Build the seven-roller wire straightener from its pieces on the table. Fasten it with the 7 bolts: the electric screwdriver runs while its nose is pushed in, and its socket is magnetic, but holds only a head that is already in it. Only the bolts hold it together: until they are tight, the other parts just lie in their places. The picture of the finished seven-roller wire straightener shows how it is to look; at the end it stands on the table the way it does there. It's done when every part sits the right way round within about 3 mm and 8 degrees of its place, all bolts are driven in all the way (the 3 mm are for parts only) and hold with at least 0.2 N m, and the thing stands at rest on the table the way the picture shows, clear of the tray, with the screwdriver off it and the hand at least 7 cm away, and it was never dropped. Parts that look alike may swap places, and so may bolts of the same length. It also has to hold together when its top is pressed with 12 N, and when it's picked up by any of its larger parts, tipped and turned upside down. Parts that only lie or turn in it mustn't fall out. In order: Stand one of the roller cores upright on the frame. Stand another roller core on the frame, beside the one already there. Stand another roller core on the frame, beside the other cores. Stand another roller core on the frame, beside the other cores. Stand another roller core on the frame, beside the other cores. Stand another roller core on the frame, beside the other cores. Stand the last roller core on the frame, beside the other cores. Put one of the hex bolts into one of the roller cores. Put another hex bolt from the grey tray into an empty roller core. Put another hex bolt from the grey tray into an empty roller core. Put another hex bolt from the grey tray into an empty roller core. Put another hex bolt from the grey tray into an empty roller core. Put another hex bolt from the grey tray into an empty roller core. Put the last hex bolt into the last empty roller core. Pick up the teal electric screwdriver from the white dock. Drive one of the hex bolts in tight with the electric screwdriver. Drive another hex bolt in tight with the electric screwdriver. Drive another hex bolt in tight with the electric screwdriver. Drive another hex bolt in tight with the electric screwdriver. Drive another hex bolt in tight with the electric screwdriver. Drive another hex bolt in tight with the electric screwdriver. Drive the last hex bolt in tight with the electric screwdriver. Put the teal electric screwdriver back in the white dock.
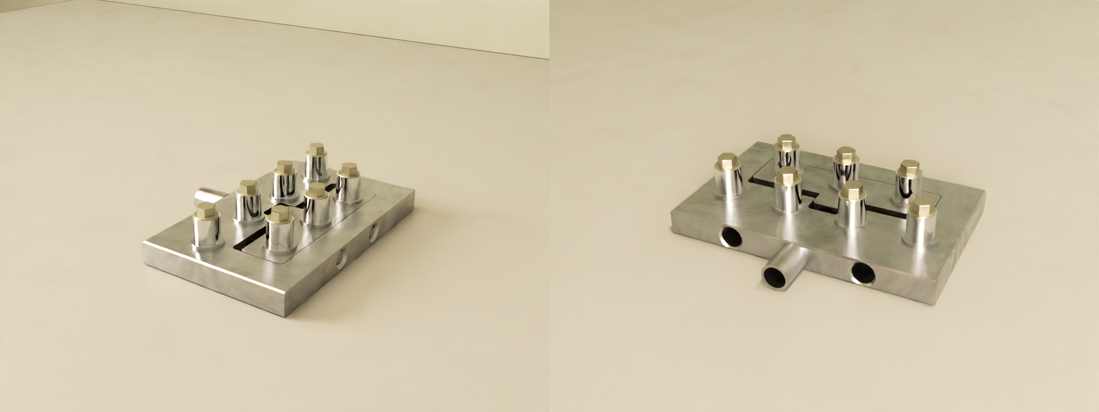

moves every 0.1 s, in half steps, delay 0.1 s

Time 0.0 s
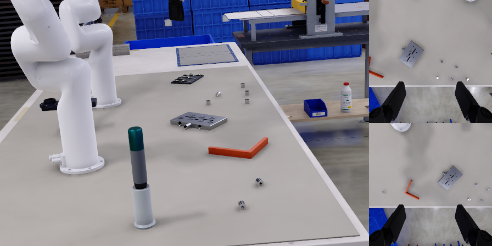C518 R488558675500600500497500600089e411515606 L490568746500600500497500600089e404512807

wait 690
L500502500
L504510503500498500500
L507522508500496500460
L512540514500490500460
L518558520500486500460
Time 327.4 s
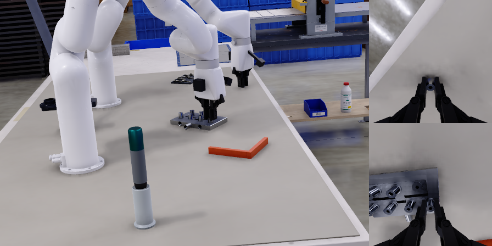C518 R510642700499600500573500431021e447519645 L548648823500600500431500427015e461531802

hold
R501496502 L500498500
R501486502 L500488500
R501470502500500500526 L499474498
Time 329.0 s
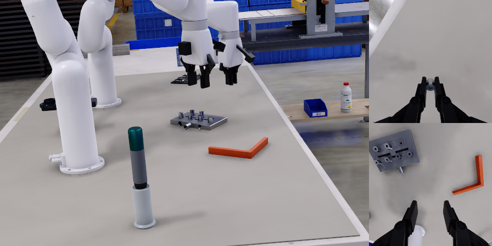C518 R502606668500600500563500422050e409511632 L533633776500600500431500427015e444519790

R475484395501512502500 L469500394
R476482394498512501500 L470500395
R475480395498512501500 L468500395
R473480396498512501500 L467500397
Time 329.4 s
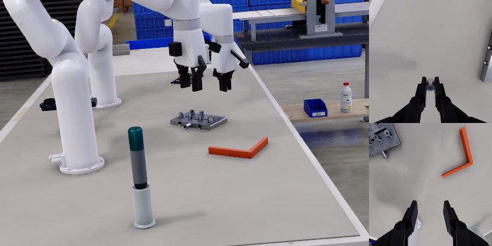C518 R496602645500600500556500417050e395513630 L526633754500600500431500427015e441518786

R473478392500514500500 L466500396
R475480395498514501500 L468500396
R476482397498514501500 L469502398
R475482395498512501500 L467504397
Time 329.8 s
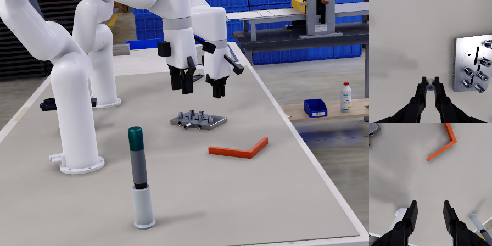C518 R490598623500600500547500412050e386517630 L519633732500600500432500427015e441519781

R475480395498512501500 L470508407
R473480392498514501500 L476510418499500498500
R473480392498514501500 L483518443
R472482395498512501500 L491516466
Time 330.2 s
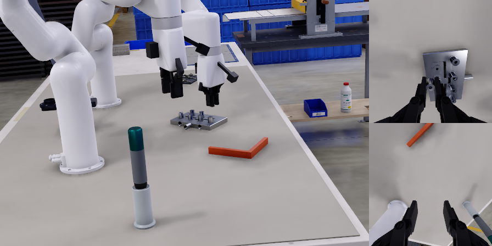C518 R484594601500600500539500408050e383518632 L513635713500600500431500427015e443521774

R473482396498512501500 L498510488
R472480395500514500500
R474480398500512500500
R474482394498512501500
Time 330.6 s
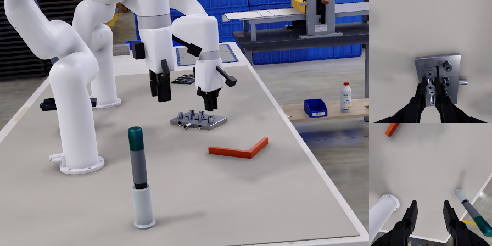C518 R478590579500600501530501405050e386517633 L512637710500600500431500427015e444523772

R476484393498512501500
R476486397500514500500
R476486397500514500500
R477488399498512501500
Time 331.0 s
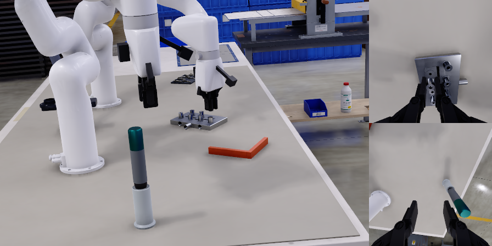C518 R472587557500600501521501402050e394514630 L512637711500600500431500427015e444523772

R475496404498512501500
R478502414498510501500
R485512440500508500500
R493518467
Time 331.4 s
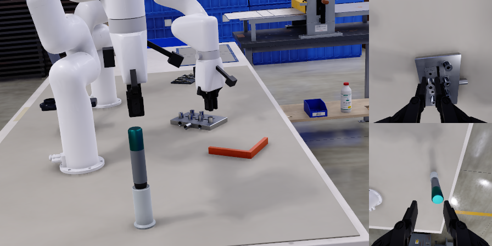C518 R467587537499600501513501401050e409511624 L512637711500600500431500427015e444523772

R495514487
R501504497497500499500
hold
hold
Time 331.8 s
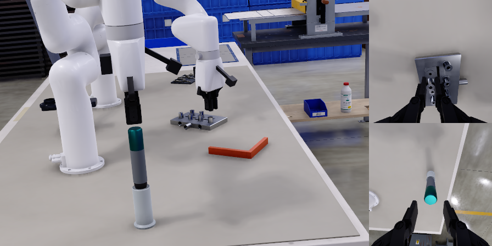C518 R467589535500600500512500401050e410511623 L512637711500600500431500427015e444523772

hold
hold
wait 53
L502506499
L502516499
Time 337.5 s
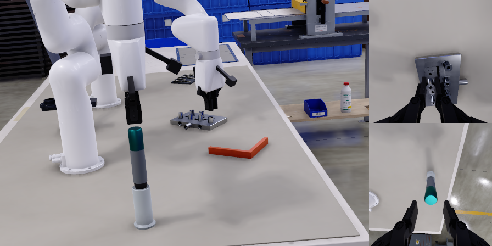C518 R467589535500600500512500401050e409511624 L512637710500600500431500427015e444523772

L502524499
L502524499
L500520500
L500516500
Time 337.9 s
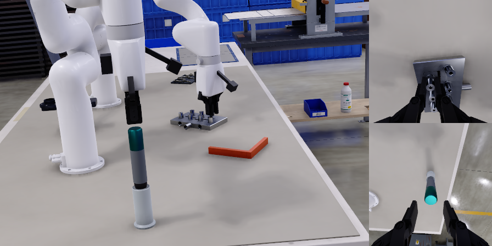C518 R467589535500600500512500401050e409511624 L512642710500600500431500427015e446525770

L500508500
hold
hold
hold
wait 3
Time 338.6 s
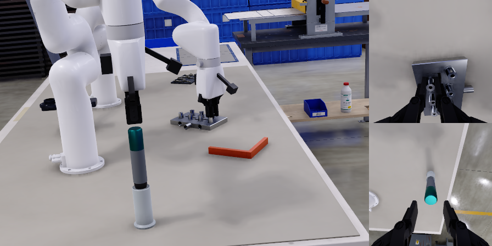C518 R467589535500600500512500401050e409511624 L512643710500600500431500427015e447525770

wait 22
L500500500500500500514
L500500500500500500509
hold
hold
L500496500
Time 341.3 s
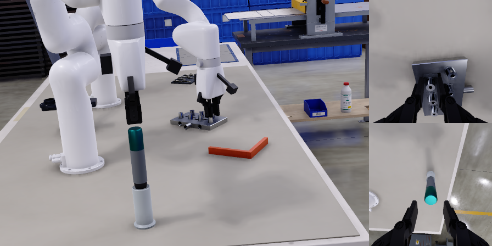C518 R467589535500600500512500401050e409511624 L512643710500600500431500427024e447525770

L500484500
L502470508
L505458527498498496500
L508460553496494493496
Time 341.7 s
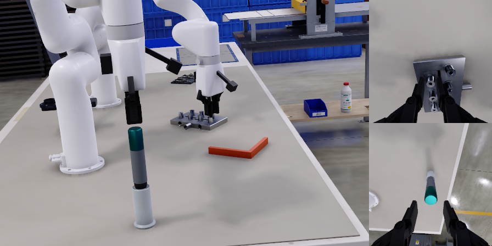C518 R467589535500600500512500401050e409511624 L513639712501600500431500427024e444522773

L513470577494494489500
L516482596493494488500
L516488605492492486500
L514494604491492487500
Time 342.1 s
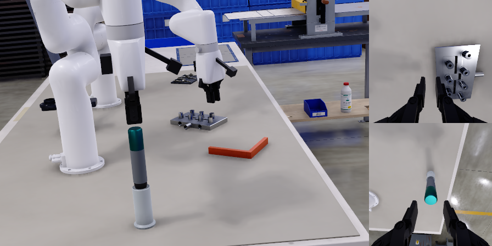C518 R467589535500600500512500401050e409511624 L515633726507600496434502425020e438518780

L512500601492492489500
L515500606491492487500
L516498601491492487500
L514500604492492486500
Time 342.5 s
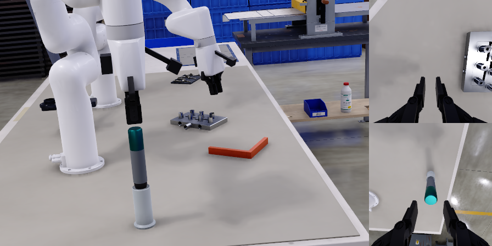C518 R467589535500600500512500401050e409511624 L518632747517598490439503421020e431514787

L513500602492492486500
L508502607491492487500
L504500607491492487500
L495502603491492487500
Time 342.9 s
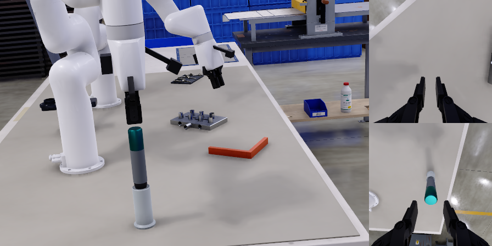C518 R467589535500600500512500401050e409511624 L521632772528595484445503417020e425512792

L491498605490492485500
L484500600491492487500
L479500603491492487500
L471502600489492488500
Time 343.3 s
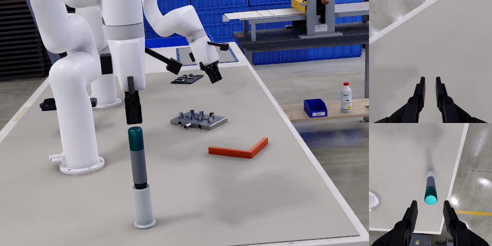C518 R467589535500600500512500401050e409511624 L519632794539590479450501414020e422511795

L468498595489494488500
L462496598489494488500
L457500596489494488500
L454500591489494488500
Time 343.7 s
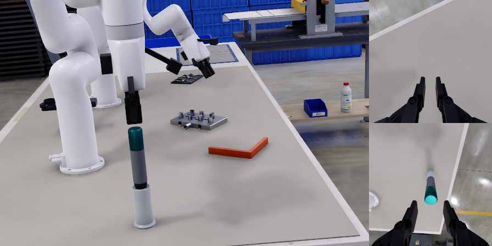C518 R467589535500600500512500401050e409511624 L513632812547585474454499411020e419511798

L452498597489492488500
L451498593487494489500
L449500594487494489500
L450504591487494489500
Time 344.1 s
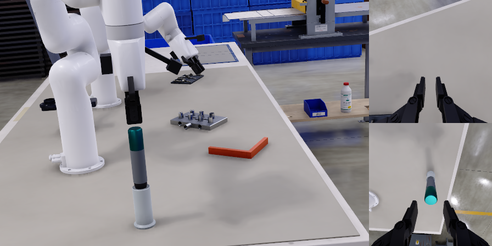C518 R467589535500600500512500401050e409511624 L502632834556577469458494409020e417511803

L452506592487494489500
L455512588488496491500
L459516579491496491500
L468522558492496493500
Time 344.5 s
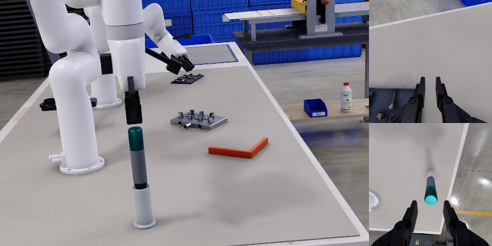C518 R467589535500600500512500401050e409511624 L493633853563570465461490409020e425514810

L479524537494498494500
L492522514
hold
hold
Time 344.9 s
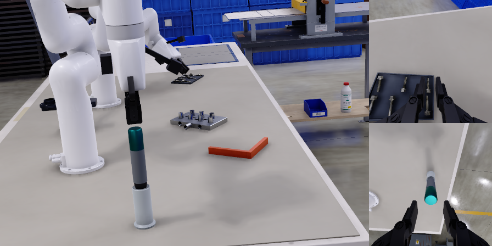C518 R467589535499600500512500401050e409511624 L489638860566566464462488408020e431516816

hold
hold
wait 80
L501502502
L499512503500498500500
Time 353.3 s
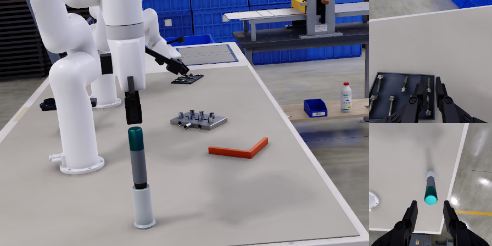C518 R467589535500600500512500401050e409511624 L489638860566566464462488408020e431516816

L496524502
L496530500
L498528501
L498522501
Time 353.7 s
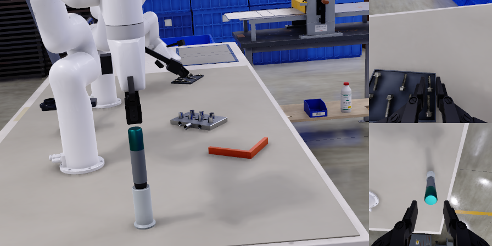C518 R467589535500600500512500401050e409511624 L488642860566566464462488408020e435518818

L500516500500498500480
L501508502
hold
hold
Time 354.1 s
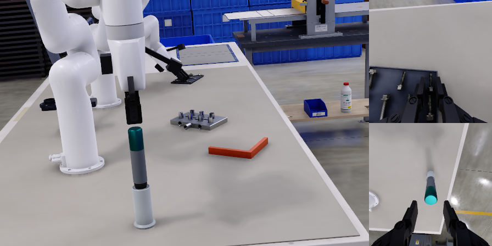C518 R467589535500600500512500401050e409511624 L488646860566566465463488408017e437520820

hold
hold
hold
hold
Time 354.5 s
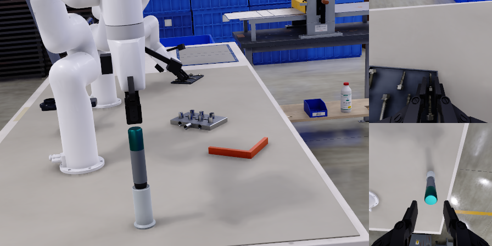C518 R467589535500600500512500401050e409511624 L488646860566566465463488408013e437520820

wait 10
L500496500
L500486500
L500470500
L500448496
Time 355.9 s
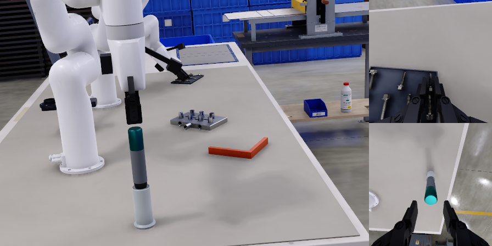C518 R467589535500600500512500401050e409511624 L488644860566566465463488408013e436519819

L500432484498500505500
L504432452499498514500
L509446420497498524500
L509466399497496529500
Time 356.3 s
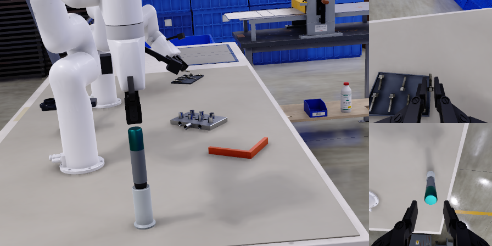C518 R467589535500600500512500401050e409511624 L489630854562570465465485408013e417512806

R500500500 L507480396497494531500
L509490390498494533500
L509494390499494532500
L509500390499494532500e463504461
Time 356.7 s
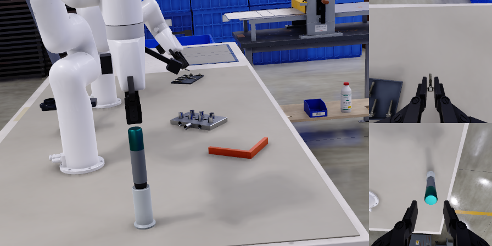C518 R467589535500600500512500401050e409511624 L490626832546582466473476407013e400511796

L508502389499492532500
L507502391499492532500
L509500390500492530500
L509500388501492531500
